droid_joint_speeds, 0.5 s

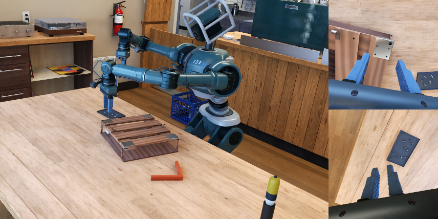R joints 98 56 -75 107 -79 109 -97, 420 -260 249, 0 0 -100, 50 87 0, 16. L joints 94 7 -91 52 -86 91 -128, 585 50 147, 0 -1 -100, 12 -99 1, 52. Torso joints 311. Base. Camera 1005 1677 803, -38 -85 -36, -92 38 8

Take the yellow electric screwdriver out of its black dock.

[0.00, -0.01, 0.00, 0.00, 0.00, 0.00, 0.01, 0.85, 0.00, 0.01, 0.00, 0.01, 0.00, 0.00, 0.00, 0.53, 0.000, -0.002, 0.022, 0.040]
